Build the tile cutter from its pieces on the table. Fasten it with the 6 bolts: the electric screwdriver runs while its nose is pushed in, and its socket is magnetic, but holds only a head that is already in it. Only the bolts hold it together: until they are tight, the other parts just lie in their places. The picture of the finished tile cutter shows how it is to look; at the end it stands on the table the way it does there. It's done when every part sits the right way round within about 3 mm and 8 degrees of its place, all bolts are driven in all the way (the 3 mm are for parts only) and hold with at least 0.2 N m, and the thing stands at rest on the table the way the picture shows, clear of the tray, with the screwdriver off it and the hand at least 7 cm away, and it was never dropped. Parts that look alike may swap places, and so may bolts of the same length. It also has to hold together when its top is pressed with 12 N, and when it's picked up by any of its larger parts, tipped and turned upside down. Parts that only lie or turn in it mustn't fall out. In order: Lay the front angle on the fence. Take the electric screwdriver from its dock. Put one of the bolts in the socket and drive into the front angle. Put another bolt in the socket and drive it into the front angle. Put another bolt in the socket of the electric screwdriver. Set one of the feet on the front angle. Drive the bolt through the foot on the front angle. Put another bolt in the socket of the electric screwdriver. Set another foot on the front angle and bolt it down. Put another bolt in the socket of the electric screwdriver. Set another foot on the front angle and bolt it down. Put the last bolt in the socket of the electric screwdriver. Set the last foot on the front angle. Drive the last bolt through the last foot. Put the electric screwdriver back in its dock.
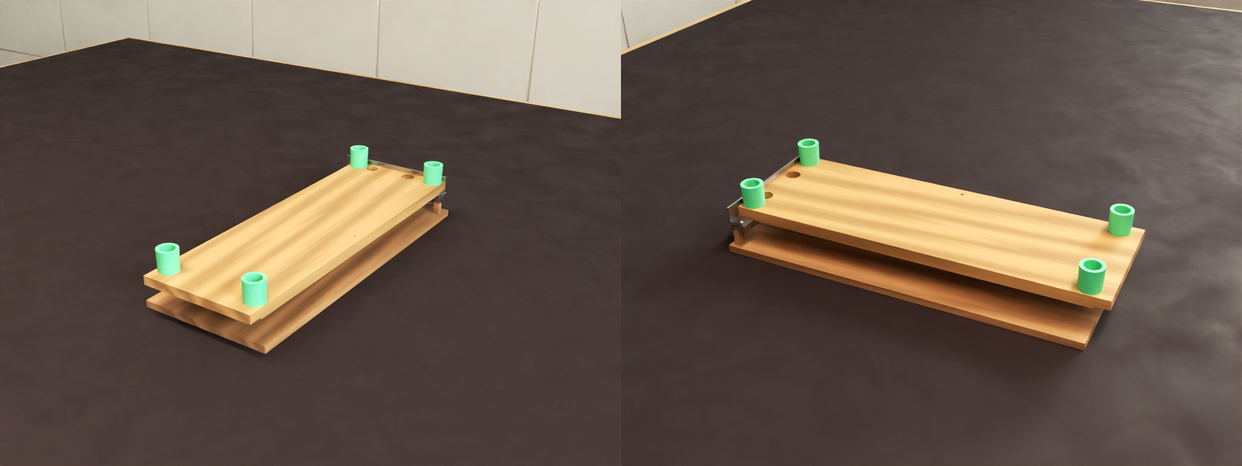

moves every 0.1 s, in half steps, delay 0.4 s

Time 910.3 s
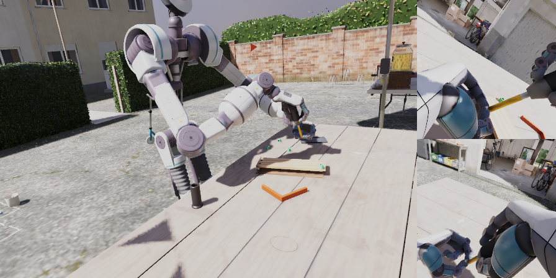C518 R599589580522594526588492453024t523536653i533579653m508582653e472588525 L608618586453538420414499551000t524449633i528434635m509444579e557563734

hold
Lt501496498i500503499
Lt501497498i500502499
Lm500501501
L500502500m500501502
L500504500t500498499m500501503
L502506501i500501499m500501503
R498494499 L504508501m500500503
L503508503m500500503
L503510503i500501500m500500503
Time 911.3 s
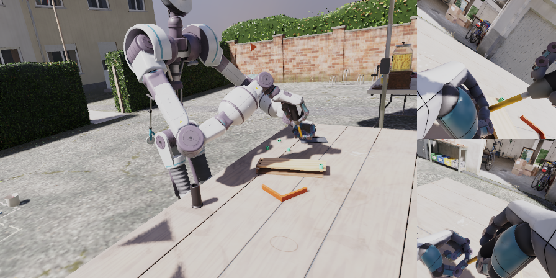C518 R599589580522594526588492453024t523536653i533579653m508582653e472588525 L608619586453538420414499551000t525450633i528434635m509445580e557563734

L505514504
L505516504t500499500i500501500
L505514504m500500501
L500498500
hold
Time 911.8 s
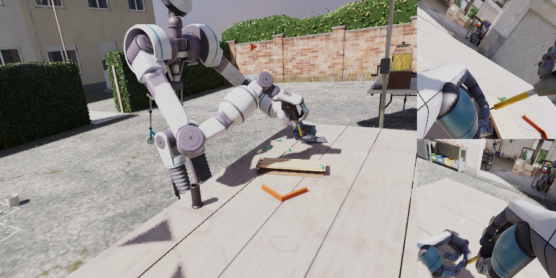C518 R599589580522594526588492453024t523536653i533579653m508582653e472588525 L609621586453538420414499551000t524449633i528434635m509445585e556565734

hold
hold
hold
hold
hold
